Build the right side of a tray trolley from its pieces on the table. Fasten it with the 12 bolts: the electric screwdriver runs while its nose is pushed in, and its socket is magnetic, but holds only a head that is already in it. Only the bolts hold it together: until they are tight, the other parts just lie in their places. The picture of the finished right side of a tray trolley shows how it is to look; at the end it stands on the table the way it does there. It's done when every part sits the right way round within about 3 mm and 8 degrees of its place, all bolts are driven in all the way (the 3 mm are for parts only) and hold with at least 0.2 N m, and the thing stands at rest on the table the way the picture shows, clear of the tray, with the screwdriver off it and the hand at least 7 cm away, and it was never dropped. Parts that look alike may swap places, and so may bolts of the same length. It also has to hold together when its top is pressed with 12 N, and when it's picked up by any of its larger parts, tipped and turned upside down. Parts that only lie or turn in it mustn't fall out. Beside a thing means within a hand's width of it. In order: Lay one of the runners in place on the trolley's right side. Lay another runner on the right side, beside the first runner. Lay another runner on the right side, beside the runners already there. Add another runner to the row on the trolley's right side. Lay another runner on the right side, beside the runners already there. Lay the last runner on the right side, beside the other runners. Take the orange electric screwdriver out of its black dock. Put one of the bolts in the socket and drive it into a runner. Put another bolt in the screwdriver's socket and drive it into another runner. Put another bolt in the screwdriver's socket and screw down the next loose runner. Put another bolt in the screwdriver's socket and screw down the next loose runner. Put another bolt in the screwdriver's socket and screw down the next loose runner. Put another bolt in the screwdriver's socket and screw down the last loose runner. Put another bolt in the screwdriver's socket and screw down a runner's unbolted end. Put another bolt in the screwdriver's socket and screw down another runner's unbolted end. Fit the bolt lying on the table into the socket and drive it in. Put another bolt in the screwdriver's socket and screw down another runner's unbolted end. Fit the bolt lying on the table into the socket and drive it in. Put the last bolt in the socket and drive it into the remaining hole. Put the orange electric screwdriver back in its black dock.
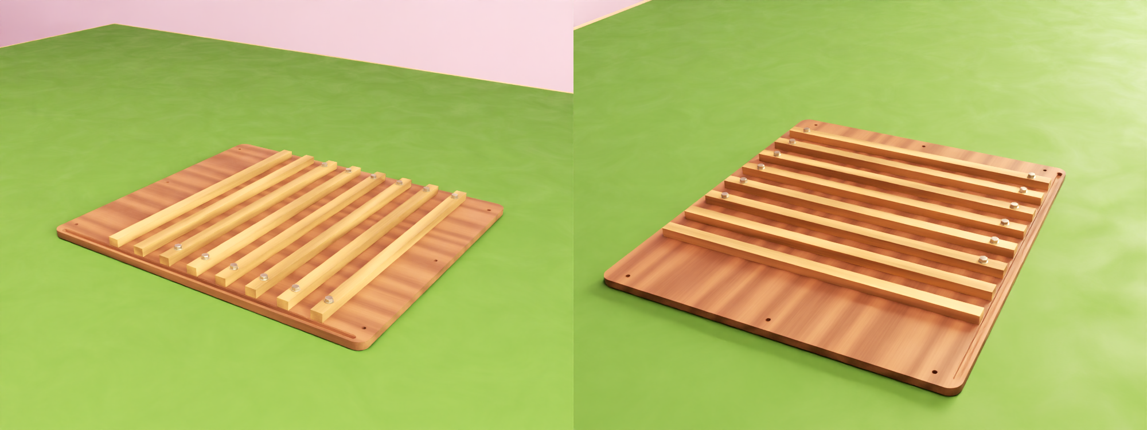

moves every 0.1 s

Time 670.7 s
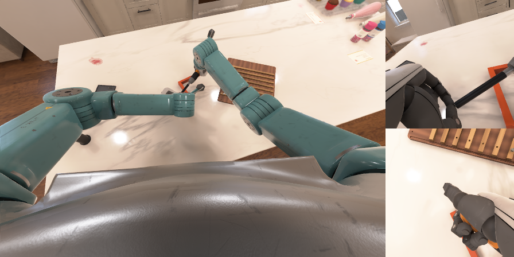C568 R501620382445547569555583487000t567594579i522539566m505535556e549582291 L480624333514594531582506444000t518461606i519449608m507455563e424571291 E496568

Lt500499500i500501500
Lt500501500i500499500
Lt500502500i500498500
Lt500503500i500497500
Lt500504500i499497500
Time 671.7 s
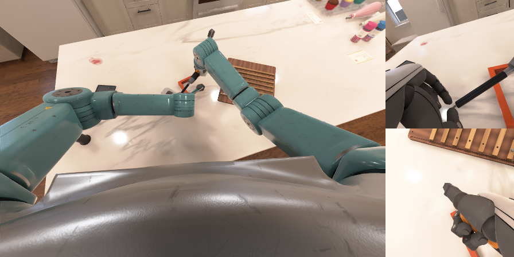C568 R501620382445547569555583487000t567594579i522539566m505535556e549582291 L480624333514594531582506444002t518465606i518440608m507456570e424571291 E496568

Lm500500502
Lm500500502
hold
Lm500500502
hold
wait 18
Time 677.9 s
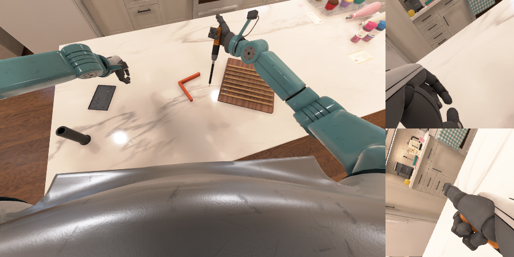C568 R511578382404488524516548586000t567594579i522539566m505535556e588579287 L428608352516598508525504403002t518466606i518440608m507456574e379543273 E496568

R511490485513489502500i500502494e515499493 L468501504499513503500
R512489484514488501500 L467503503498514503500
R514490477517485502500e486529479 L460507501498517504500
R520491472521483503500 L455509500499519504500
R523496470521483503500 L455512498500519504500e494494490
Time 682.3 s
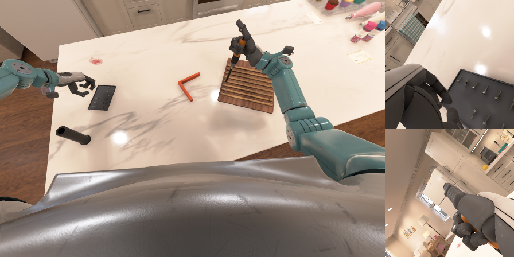C568 R530577356407484466468488594000t567594579i522538565m505535556e584588278 L377626347499600500453500412002t518466606i518440608m507456574e374549263 E496568

R501501499
R502502498
R502502497
R502502497
R502501498
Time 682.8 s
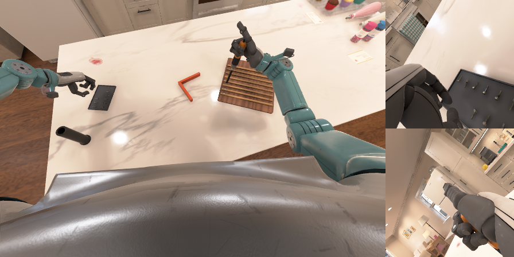C568 R531578355407484467468488594000t567594579i522538565m505535556e585589277 L377626347499600500453500412002t518466606i518440608m507456574e374549263 E496568

R501500499
R500501499
R499502500
R499502500
R500501500
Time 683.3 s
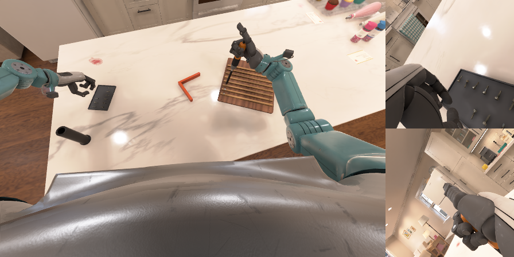C568 R531579355407483466468488594000t567594579i522538565m505535556e585589277 L377626347499600500453500412002t518466606i518440608m507456574e374549263 E496568

R500502499
R500501500
hold
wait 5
R500500500
R500502500
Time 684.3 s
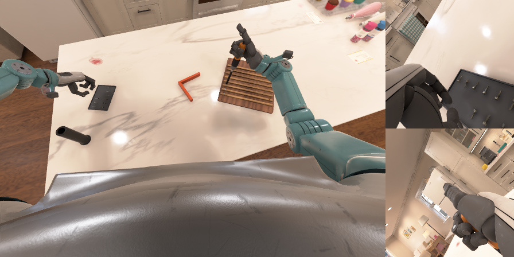C568 R531580355407484466468488594000t567594579i522538565m505535556e585589277 L377626347499600500453500412002t518466606i518440608m507456574e374549263 E496568

R500503500
R500502499
R500501499
R500502500
R500503500
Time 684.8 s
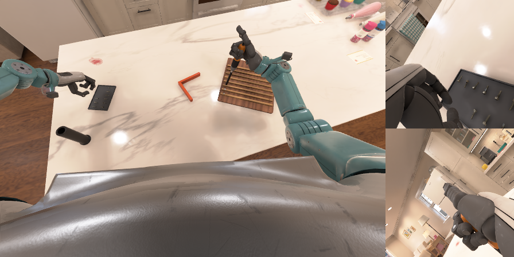C568 R531581354407484466468488594000t567594579i522538565m505535556e584589277 L377626347499600500453500412002t518466606i518440608m507456574e374549263 E496568

R500504500
hold
hold
R500504500
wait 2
R500504501
hold
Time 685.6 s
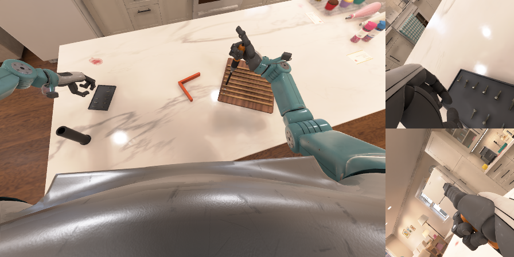C568 R531582355407484466468488594000t567594579i522538565m505535556e584589277 L377626347500600500453500412002t518466606i518440608m507456574e374549263 E496568

R500504500
hold
R501504500
hold
hold
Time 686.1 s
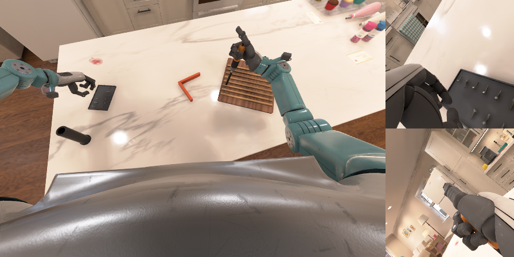C568 R531582354407485466468488594000t567594579i522538565m505535556e584589277 L377626347500600500453500412002t518466606i518440608m507456574e374549263 E496568

R500505500
hold
hold
hold
R501504501
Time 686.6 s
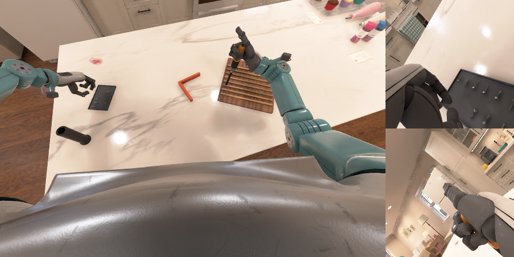C568 R531582354407485466468488594000t567594579i522538565m505535556e584589277 L377626347499600500453500412002t518466606i518440608m507456574e374549263 E496568

hold
hold
R500505500
hold
hold
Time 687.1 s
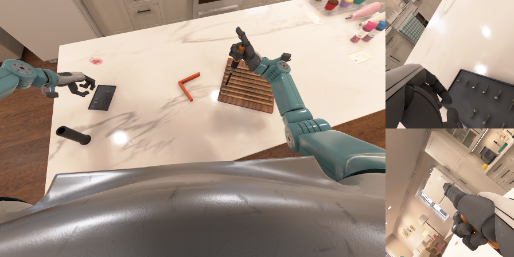C568 R531582355407485466468488594000t567594579i522538565m505535556e584589277 L377626347500600500453500412002t518466606i518440608m507456574e374549263 E496568

hold
hold
hold
hold
hold
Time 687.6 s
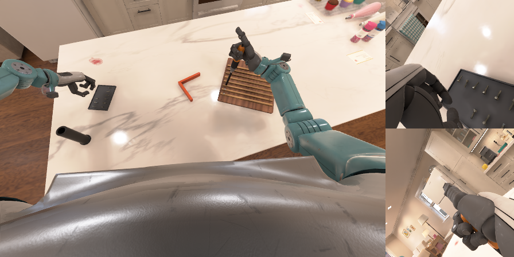C568 R531582355407485466468488594000t567594579i522538565m505535556e584589277 L377626347500600500453500412002t518466606i518440608m507456574e374549263 E496568

hold
R500505500
hold
R501504500
hold
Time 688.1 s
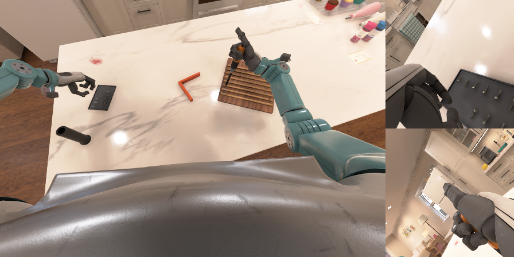C568 R531583355407485466468488594000t567594579i522538565m505535556e584589277 L377626347500600500453500412002t518466606i518440608m507456574e374549263 E496568

hold
R500504500
hold
R500505500
hold
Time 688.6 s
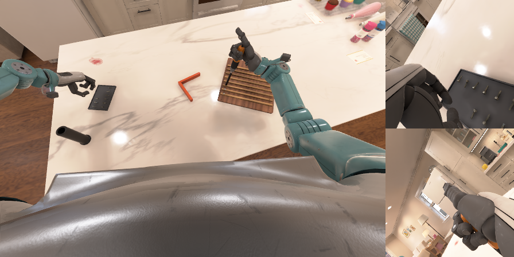C568 R531583355407485466468488594000t567594579i522538565m505535556e584589277 L377626347500600500453500412002t518466606i518440608m507456574e374549263 E496568

hold
hold
hold
hold
hold
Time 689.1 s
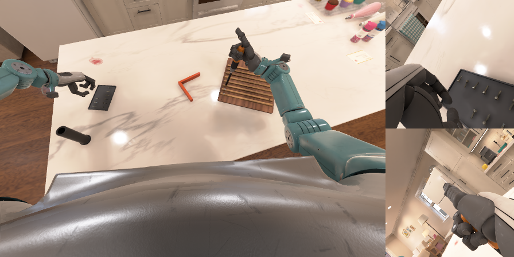C568 R531583355407485466468488594000t567594579i522538565m505535556e584589277 L377626347500600500453500412002t518466606i518440608m507456574e374549263 E496568

hold
Re456513502
hold
hold
hold
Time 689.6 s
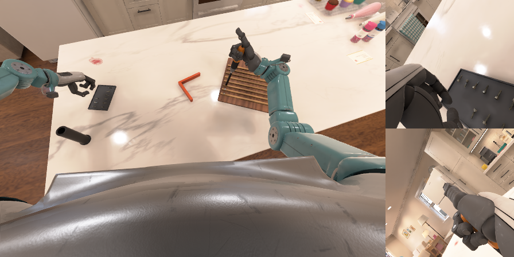C568 R531583355407484467468488594000t567594579i522538565m505535556e573592278 L377626347500600500453500412002t518466606i518440608m507456574e374549263 E496568

Ri501502495 L501500500
Ri501502495
R501504501
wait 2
R500505500
hold
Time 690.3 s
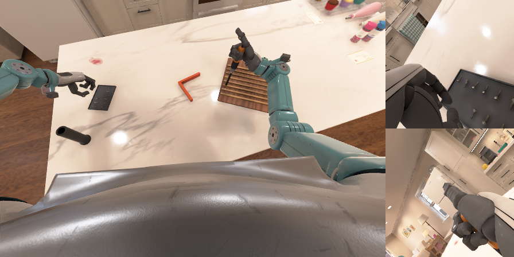C568 R531583355407485466468487594000t567594579i522538564m505534556e573592278 L377626347500600500453500412002t518466606i518440608m507456574e374549263 E496568

hold
hold
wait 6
Re494501501
R501503500
R501501500
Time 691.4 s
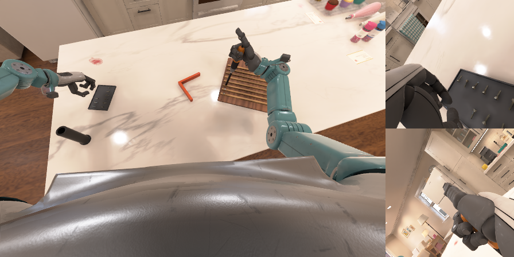C568 R531583355407485466468487594000t567594579i522538564m505534556e571593278 L377626347500600500453500412002t518466606i518440608m507456574e374549263 E496568

R503501497501500502500
R508501490505500505500
R512502483509500508500
R514504479511500509500
R516506478512499510500e503505491
